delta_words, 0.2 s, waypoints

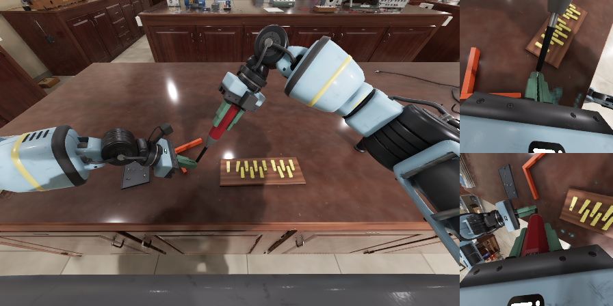R -20 285 348, -54 81 -22, 75 59 31, 33. L -126 424 306, 65 71 27, 38 0 -93, 2. Base. Head 0 50. Camera 508, 0 77 64, 100 0 0

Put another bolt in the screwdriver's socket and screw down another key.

R left 1 near 1 tipaway 0 close 33 L right 4 up 6 away 1 tipaway 0 close 2
